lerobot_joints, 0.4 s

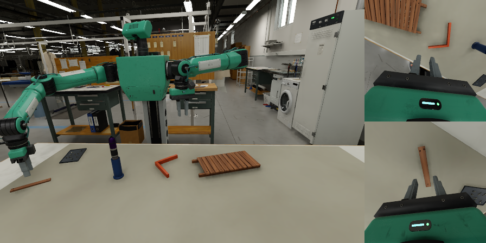R joints 84 39 -105 62 -85 71 78, 727 -368 77, 0 -1 -100, -82 -57 0, 42. L joints 108 61 -106 118 98 -86 77, 504 300 266, 0 0 -100, 38 -93 0, 24. Torso joints 641. Base. Camera 1320 382 515, -94 -10 -33, -9 100 -4
{"right_j1.pos": 84.4, "right_j2.pos": 38.8, "right_j3.pos": -105.2, "right_j4.pos": 61.9, "right_j5.pos": -85.2, "right_j6.pos": 71.4, "right_j7.pos": 78.1, "right_grip.pos": 38, "left_j1.pos": 107.9, "left_j2.pos": 61.1, "left_j3.pos": -106.0, "left_j4.pos": 117.5, "left_j5.pos": 97.5, "left_j6.pos": -85.7, "left_j7.pos": 77.2, "left_grip.pos": 22, "t1.pos": 641.4, "forward.pos": 0.0, "left.pos": 0.0, "turn_left.pos": 0.0}

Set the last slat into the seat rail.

{"right_j1.pos": 80.6, "right_j2.pos": 36.5, "right_j3.pos": -104.4, "right_j4.pos": 53.5, "right_j5.pos": -84.1, "right_j6.pos": 69.2, "right_j7.pos": 72.0, "right_grip.pos": 29, "left_j1.pos": 107.9, "left_j2.pos": 61.1, "left_j3.pos": -106.0, "left_j4.pos": 117.5, "left_j5.pos": 97.5, "left_j6.pos": -85.7, "left_j7.pos": 77.2, "left_grip.pos": 22, "t1.pos": 641.4, "forward.pos": 0.0, "left.pos": -0.1, "turn_left.pos": 0.0}
